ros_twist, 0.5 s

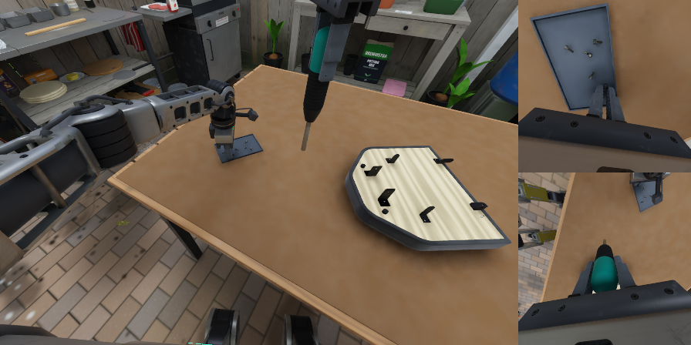R 449 -69 353, 0 0 -100, 97 24 0, 35. L 586 137 15, 0 0 -100, -99 -10 0, 8. Base. Head 4 50. Camera 117 5 485, 64 4 -77, 7 -100 0

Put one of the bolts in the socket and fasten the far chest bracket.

right_twist: {linear: {x: 0.000, y: 0.000, z: 0.000}, angular: {x: 0.00, y: 0.00, z: 0.00}}
right_gripper: {position: 0.025}
left_twist: {linear: {x: 0.000, y: -0.001, z: 0.001}, angular: {x: 0.00, y: 0.00, z: 0.00}}
left_gripper: {position: 0.000}
cmd_vel: {linear: {x: 0.000, y: 0.000}, angular: {z: 0.000}}
head: {pan: 0.00, tilt: 0.00}
